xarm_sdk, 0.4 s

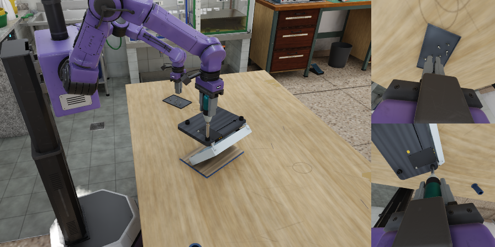R 453 -435 302, -3 0 -100, 17 -98 0, 36. L 607 171 69, -1 0 -100, -85 -53 0, 7. Base. Camera 7 -1210 827, 35 76 -55, 90 -43 -1
right.set_servo_cartesian([452.8, -434.8, 301.9, -179.7, 1.5, 10.0])
right.set_gripper_position(321)
left.set_servo_cartesian([606.7, 170.7, 68.7, 179.8, 0.2, -57.8])
left.set_gripper_position(66)
base.move(0.0, 0.0, 0.0)

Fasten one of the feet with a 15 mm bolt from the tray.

right.set_servo_cartesian([454.6, -434.5, 301.8, -179.8, 1.6, 10.1])
right.set_gripper_position(235)
left.set_servo_cartesian([606.6, 170.7, 68.8, 179.8, 0.2, -57.8])
left.set_gripper_position(78)
base.move(-0.1, 0.0, 0.0)
